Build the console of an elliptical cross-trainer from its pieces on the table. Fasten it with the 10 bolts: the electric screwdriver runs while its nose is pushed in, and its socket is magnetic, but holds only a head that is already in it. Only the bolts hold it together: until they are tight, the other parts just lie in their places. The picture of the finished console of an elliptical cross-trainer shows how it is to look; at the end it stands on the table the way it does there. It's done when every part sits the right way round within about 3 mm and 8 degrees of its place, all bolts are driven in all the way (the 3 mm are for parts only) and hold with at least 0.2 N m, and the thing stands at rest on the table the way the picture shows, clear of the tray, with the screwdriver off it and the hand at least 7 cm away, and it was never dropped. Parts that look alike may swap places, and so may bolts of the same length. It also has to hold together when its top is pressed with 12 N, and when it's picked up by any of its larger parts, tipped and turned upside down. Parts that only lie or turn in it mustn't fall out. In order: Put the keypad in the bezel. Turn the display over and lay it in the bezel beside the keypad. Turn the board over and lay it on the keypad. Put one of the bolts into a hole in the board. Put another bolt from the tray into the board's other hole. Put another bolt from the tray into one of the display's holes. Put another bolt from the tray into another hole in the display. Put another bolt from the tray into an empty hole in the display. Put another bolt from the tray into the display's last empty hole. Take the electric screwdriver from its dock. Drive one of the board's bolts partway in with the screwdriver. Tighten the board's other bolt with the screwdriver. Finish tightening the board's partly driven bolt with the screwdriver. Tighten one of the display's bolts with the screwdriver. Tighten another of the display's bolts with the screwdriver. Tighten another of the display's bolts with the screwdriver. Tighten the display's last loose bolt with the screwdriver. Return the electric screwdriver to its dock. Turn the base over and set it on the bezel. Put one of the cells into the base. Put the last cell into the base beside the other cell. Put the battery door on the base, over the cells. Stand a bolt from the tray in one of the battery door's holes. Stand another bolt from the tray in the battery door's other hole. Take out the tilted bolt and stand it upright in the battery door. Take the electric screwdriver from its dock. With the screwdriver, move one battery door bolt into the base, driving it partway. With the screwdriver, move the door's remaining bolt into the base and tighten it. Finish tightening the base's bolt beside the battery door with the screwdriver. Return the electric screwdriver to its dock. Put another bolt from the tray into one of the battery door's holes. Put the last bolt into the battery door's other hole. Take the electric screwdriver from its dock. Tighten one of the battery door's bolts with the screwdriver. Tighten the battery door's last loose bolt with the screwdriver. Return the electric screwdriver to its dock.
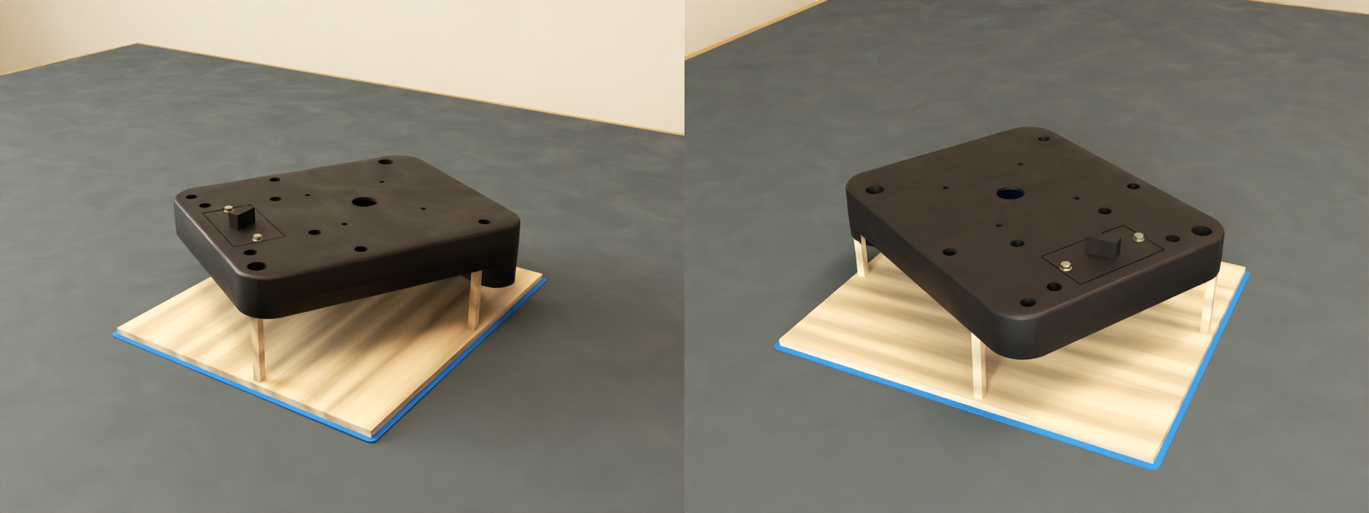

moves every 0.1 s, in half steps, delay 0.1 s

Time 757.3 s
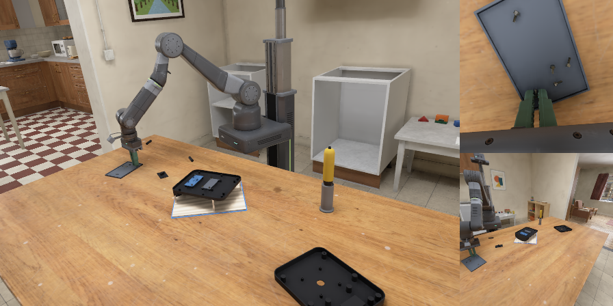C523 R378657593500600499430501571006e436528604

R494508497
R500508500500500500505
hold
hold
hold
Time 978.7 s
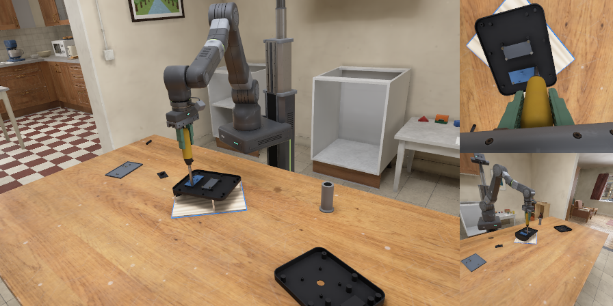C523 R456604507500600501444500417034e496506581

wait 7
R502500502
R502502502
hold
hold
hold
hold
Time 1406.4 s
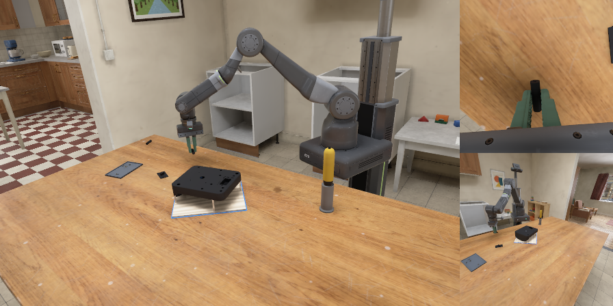C523 R449642585501600498403501476012e520527567

R544470414498522498500
R544478410498520498500
R547480406498520498500
R547480402500522498500
R547480404500522498500
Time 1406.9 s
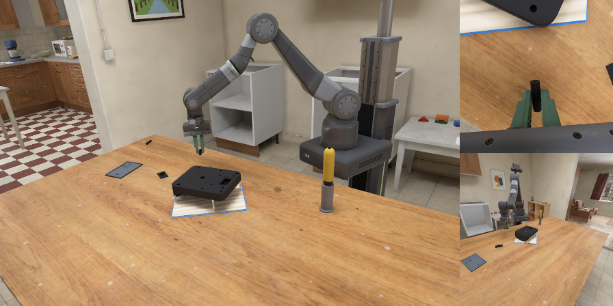C523 R461635561502600497400502497012e530516554

R546482410498522498500
R544484412498522498500
R543484407501520496500
R543486403501520496500
R545488402500520498500
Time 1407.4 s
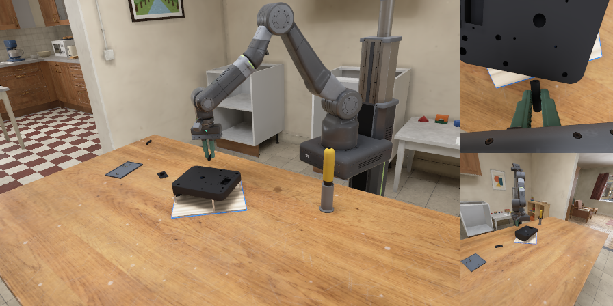C523 R473630535504600497402505518012e540510542

R547492404500520498500
R547498406500522498500
R541508415500522498500
R533520432500518498500
R521526455498512498500
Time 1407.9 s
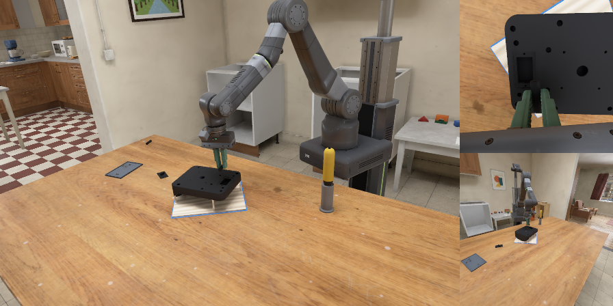C523 R485629508506600497408506538012e548508529

R510526477
R503518492
R502506498500500500500
hold
hold
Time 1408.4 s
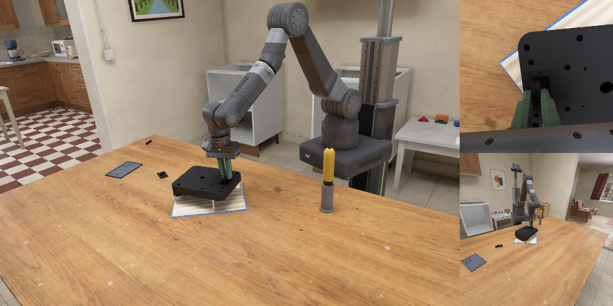C523 R488635502507600497410507543012e547511525

hold
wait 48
R500504500
R500512502498502502500
R500512502496502501500
R501508504
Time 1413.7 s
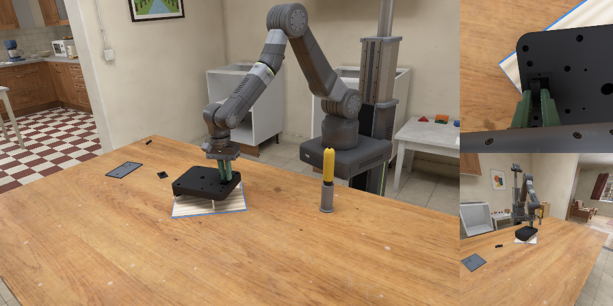C523 R488637502506600495410507543012e546511524

R502504502
hold
hold
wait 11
R502502500
R502504500
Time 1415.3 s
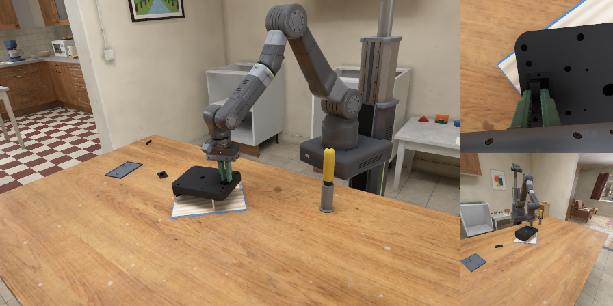C523 R488638502506600495410508543012e545512525

hold
hold
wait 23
R502500502498500500504
hold
R502498500500500500500
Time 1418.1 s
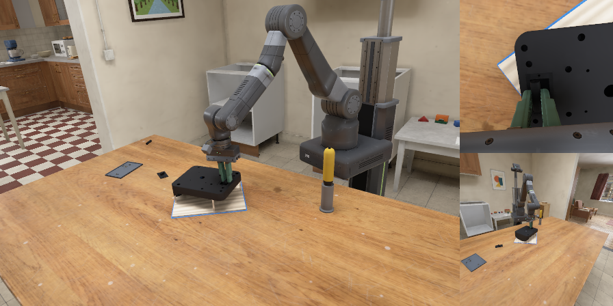C523 R488639502506600494410508543012e545512524

R502498500
hold
hold
hold
hold
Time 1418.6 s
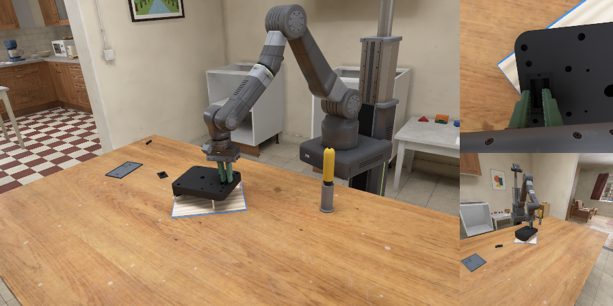C523 R488639502506600494410508543016e545512524

hold
hold
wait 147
R502496500
R502490500
R502484500
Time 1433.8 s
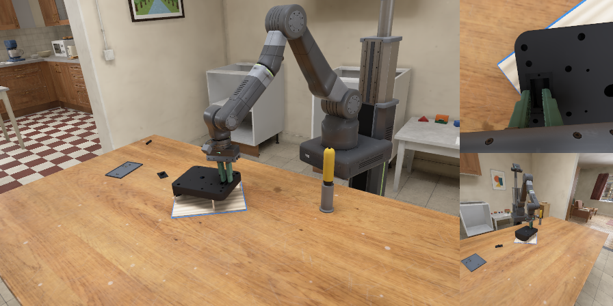C523 R488638502506600494410508543016e545512524

R500482500
R500478500
R502470500
R502460500
R502456502
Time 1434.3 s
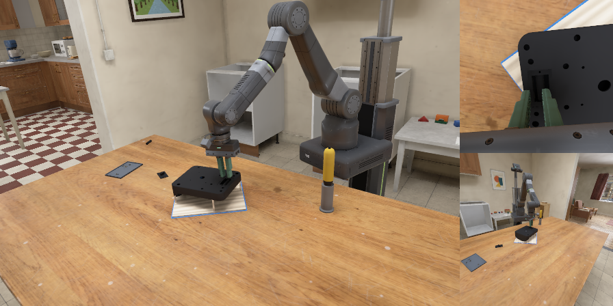C523 R488633502506600494410508543016e548509526

R501458504
R502468502
R502482500
R502492500
hold
